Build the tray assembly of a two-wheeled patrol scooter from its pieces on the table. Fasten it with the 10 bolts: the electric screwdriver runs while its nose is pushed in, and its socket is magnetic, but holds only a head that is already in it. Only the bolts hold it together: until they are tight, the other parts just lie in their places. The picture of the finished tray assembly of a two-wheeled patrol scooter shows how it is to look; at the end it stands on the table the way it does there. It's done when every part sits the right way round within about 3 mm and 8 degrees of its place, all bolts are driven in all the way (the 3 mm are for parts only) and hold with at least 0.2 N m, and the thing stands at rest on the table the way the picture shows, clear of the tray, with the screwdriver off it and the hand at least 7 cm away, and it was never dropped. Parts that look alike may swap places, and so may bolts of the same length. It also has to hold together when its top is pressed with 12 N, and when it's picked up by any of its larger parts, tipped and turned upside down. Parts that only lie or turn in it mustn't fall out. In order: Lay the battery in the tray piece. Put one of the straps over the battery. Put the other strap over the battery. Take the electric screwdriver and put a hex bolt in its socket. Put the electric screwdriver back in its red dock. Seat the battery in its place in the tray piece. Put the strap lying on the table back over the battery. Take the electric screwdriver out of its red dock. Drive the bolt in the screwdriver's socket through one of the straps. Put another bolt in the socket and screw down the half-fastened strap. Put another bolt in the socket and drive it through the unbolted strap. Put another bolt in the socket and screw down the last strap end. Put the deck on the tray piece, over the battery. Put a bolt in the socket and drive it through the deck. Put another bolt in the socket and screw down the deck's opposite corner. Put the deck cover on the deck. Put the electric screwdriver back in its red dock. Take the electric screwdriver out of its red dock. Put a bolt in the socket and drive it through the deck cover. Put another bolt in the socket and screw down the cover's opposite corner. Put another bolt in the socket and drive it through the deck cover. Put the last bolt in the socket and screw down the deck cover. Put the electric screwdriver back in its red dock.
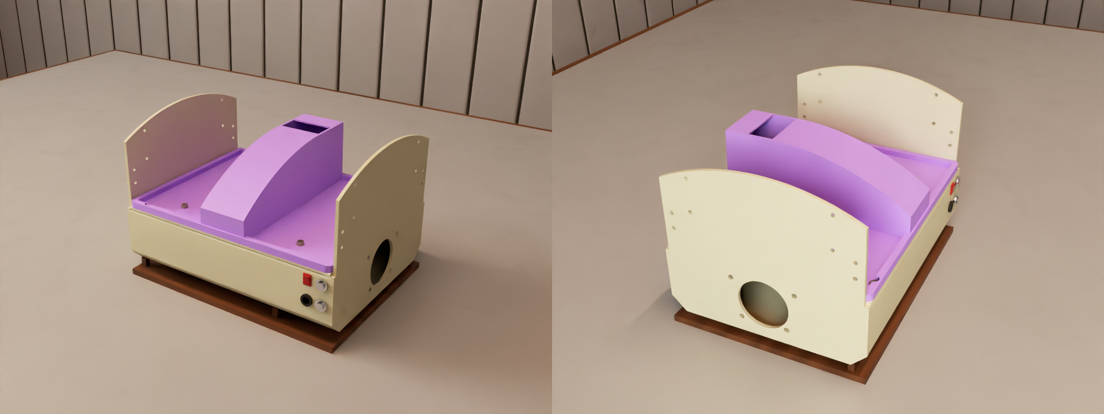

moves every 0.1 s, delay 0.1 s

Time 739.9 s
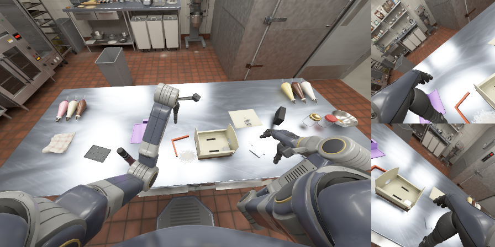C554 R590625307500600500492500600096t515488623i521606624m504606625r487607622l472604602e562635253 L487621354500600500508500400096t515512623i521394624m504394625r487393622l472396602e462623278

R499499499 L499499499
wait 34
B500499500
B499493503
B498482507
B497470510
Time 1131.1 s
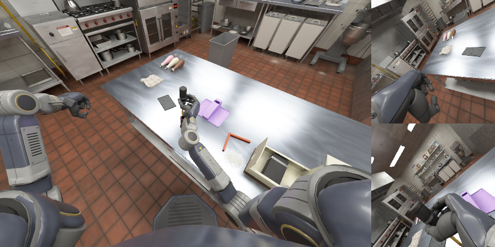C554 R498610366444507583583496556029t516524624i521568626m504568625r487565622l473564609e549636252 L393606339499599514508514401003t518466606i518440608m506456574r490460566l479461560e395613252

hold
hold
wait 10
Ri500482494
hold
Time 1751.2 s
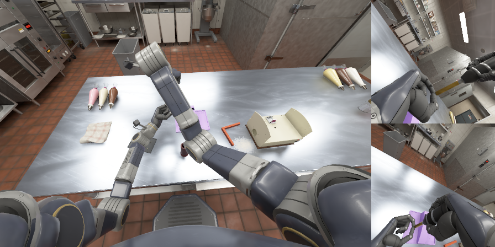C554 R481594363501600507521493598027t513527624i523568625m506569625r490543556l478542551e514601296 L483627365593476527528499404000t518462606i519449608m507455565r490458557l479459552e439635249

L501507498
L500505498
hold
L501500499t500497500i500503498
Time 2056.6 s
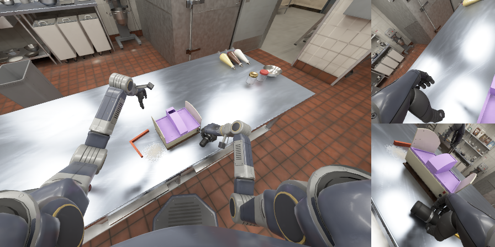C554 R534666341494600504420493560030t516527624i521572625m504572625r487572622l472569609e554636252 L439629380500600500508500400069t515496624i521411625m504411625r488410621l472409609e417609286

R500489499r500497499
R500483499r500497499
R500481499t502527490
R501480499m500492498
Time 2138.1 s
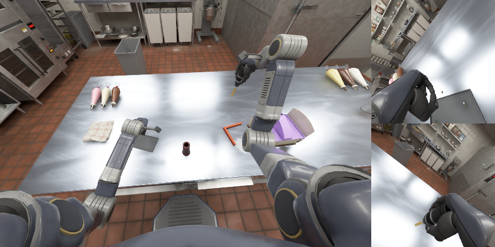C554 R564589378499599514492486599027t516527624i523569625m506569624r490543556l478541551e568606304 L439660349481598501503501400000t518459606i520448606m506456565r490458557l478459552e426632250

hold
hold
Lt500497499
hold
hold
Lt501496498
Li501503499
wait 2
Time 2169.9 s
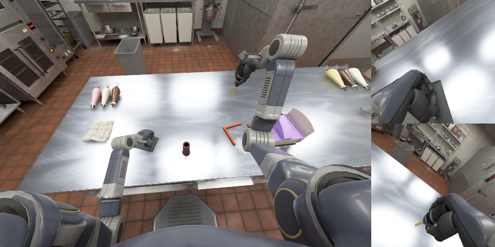C554 R564589378499599514492486599027t516527624i523569625m506569624r490543556l478541551e568606304 L450672338518598500488503401003t518466606i518440607m506457574r490460566l479461560e437635235

hold
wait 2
Li500500501
Lt500498500i500503501
Lt500496500i501504500
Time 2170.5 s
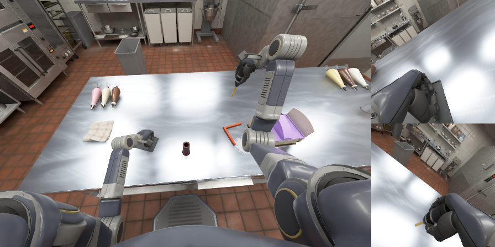C554 R564589378499599514492486599027t516527624i523569625m506569624r490543556l478541551e568606304 L450672338518598501488503401003t518466606i518440608m506457574r490460566l479461560e437636235

Li501505500
Li501505500
Lt500498501i500505500
hold
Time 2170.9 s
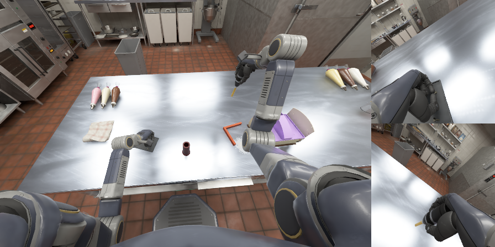C554 R564589378499599514492486599027t516527624i523569625m506569624r490543556l478541551e568606304 L450672338518598500488502401000t518462606i519447608m506457574r490460566l479461560e437635235

Lt500498501
Lt499497501
Lt499501500
Lt500499499i501504498m500500498r500500498l500499498
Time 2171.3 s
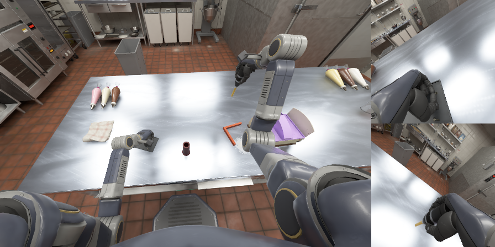C554 R564589378499599514492486599027t516527624i523569625m506569624r490543556l478541551e568606304 L450672338518598500488502401000t518461606i519448608m506457574r490460566l479461560e437635236

Lm500500497r500500497l501500497
Lt500497499m500500497r500500497l501500497
Lm500500497r500500497l501500498
Lm500500497r500500497l500500498
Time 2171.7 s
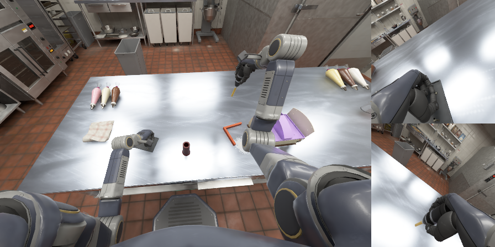C554 R564589378499599514492486599027t516527624i523569625m506569624r490543556l478541551e568606304 L450672338518598500488502401000t518462605i520449607m506457570r490460562l479461556e437635235

Lm500500497l500500498
Lm500500497r500500497l500500498
Lm500500497r500499498l500499498
Rt504529489 Lr500499498
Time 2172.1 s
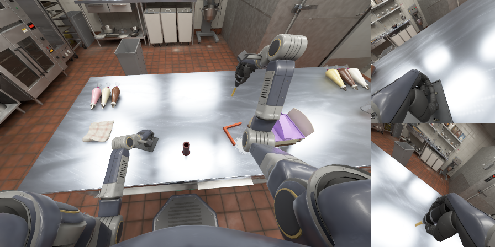C554 R564589378499599514492486599027t516527624i523569625m506569624r490543556l478541551e568606304 L450672338518598500488502401000t518462605i520449607m506457567r490460559l479460554e437635235

Lm500499498l500499499
Rt503529489 Lr500499499l500499499
Ri498484495
L500501498r500499499
L501497498
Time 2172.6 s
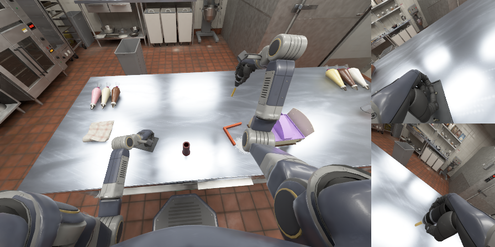C554 R564589378499599514492486599027t517527624i523569625m506569624r490543556l478541551e568606304 L450672338518598500488502401000t518462606i520449607m506456565r490459558l478459552e437635235

L501493498
L500490498
L500490499
Rt502529489
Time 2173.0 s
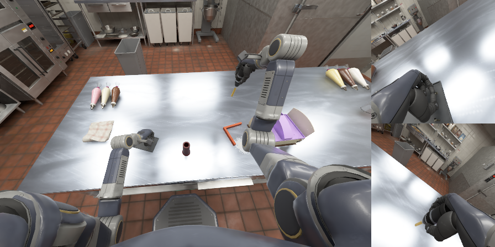C554 R564589378499599514492486599027t517527624i523569625m506569624r490543556l478541551e568606304 L450669337518598500488502401000t518461606i520449608m506456565r490458557l478459552e436635236

L499498499
Lt501497498
hold
hold
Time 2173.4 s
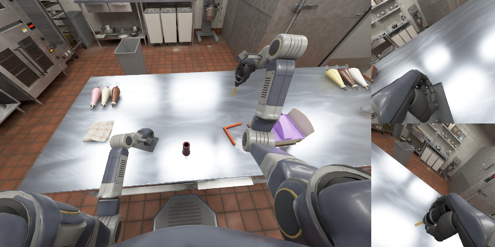C554 R564589378499599514492486599027t516527624i523569625m506569624r490543556l478541551e568606304 L450669337518598500488502401000t518462606i520449608m506456565r490458557l478459552e435635236

hold
hold
Rt501529489
hold
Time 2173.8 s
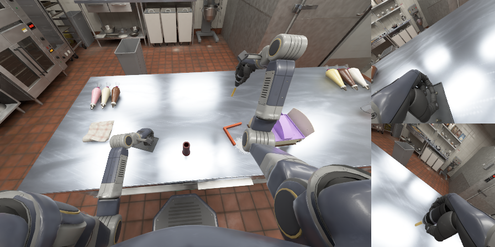C554 R564589378499599514492486599027t516527624i523569625m506569624r490543556l478541551e568606304 L450669337518598500488502401000t518462606i520449608m506456565r490458557l478459552e435635236

hold
Rt503529489
hold
hold
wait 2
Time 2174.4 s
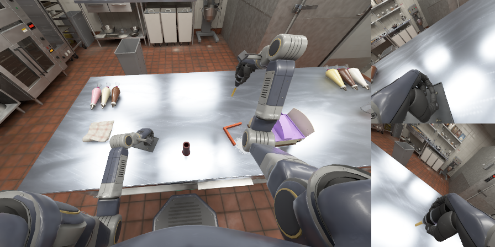C554 R564589378499599514492486599027t515527624i523569625m506569624r490543556l478541551e568606304 L450669337518598500488502401000t518462606i520449608m506456565r490458557l478459552e435635236

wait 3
R494498498 L501496500500499495500
R483499497 L502488504499497487500
R470501497499500499500 L503480508498495479500
R459502498498500499500 L504475512497493471500
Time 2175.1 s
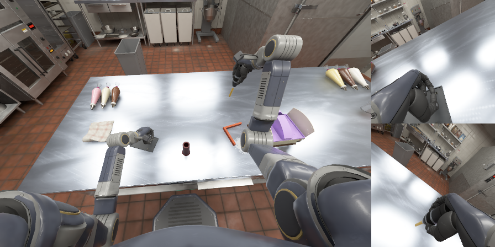C554 R557590378499599513492487599027t515527624i523569625m506569624r490543556l478541551e564607304 L452664340536593499493502400000t518462606i520449608m506456565r490458557l478459552e430634238

R454502498498500500500 L507472515498491466500
R455502497498500500500 L512471517500491464500e490497508
R456501496 L518473519501491464500
R456501495499500499500 L522476519502491464500
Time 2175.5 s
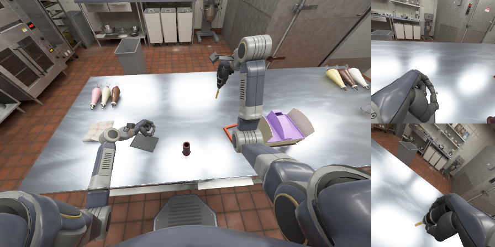C554 R537591377499599510492490599027t515527624i523569625m506569624r490543556l478541551e556607305 L459650348578562506507500400000t518462606i520449608m506456565r490458557l478459552e426633242

R455501494498500499500 L527480519504492465500
R455500493 L532484520505492466500
R455500491499500500500 L534487520506492468500
R457501489498500500500 L533488518506493470500
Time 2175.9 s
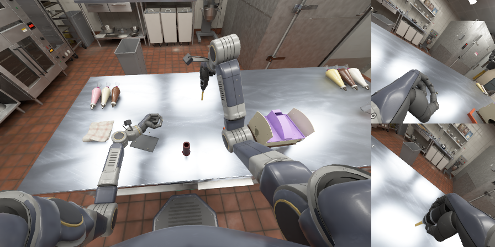C554 R517592374501600508492492599027t515527624i523569625m506569624r490543556l478541551e547605306 L473640358597514518519500402000t518462606i520449608m506456565r490458557l478459552e432634245

R457503488 L530487516506493474500
R456503487499500500500 L526486514505494479500
R455503485498499500500 L519487509504496485500
R455503485 L510488503502497493500
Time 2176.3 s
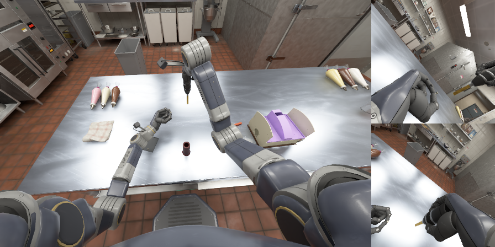C554 R497594368501600505492495600027t515527624i523569625m506569624r490543556l478541551e536603306 L483634365595480526526500403000t518462606i520449608m506456565r490458557l478459552e436634250

R460502485499500500500 L503491500
R469499487499500500500 L501494498
R481498491499500500500
R493499496t504529489
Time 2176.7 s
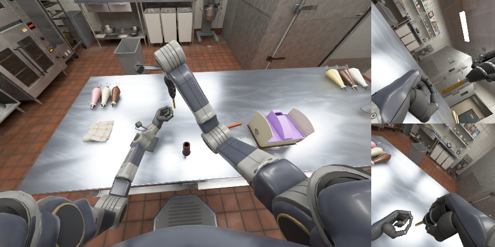C554 R483595363501600503492497600027t515527624i523569625m506569624r490543556l478541551e529601305 L484631365594479527528500404000t518462606i520449608m506456565r490458557l478459552e437634250

hold
hold
L501499499
R501498498t502529489
